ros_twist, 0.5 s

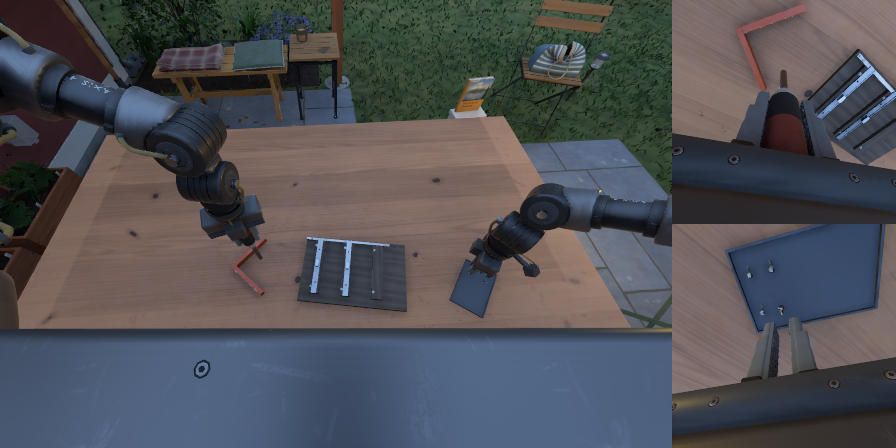R 380 -398 49, -1 -1 -100, -84 54 0, 13. L 392 207 213, 1 0 -100, 34 -94 0, 31. Base. Head 0 60. Camera 117 -1 754, 50 0 -87, 0 -100 0

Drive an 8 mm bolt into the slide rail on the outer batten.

right_twist: {linear: {x: -0.002, y: -0.003, z: -0.016}, angular: {x: 0.00, y: -0.01, z: -0.01}}
right_gripper: {position: 0.012}
left_twist: {linear: {x: 0.000, y: 0.000, z: 0.000}, angular: {x: 0.00, y: 0.00, z: 0.00}}
left_gripper: {position: 0.010}
cmd_vel: {linear: {x: 0.000, y: 0.000}, angular: {z: 0.000}}
head: {pan: 0.00, tilt: 0.00}
